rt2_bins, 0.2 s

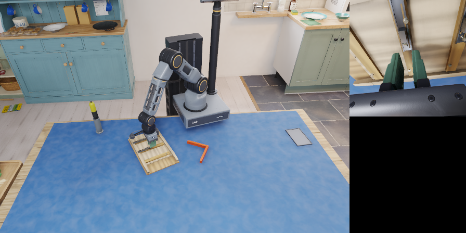R 256 -343 54, -2 7 -100, -99 -17 0, 17. Base. Camera 1340 -518 1085, -76 22 -61, 30 95 -3

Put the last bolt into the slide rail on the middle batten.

0 128 126 124 117 127 130 224 128 128 128
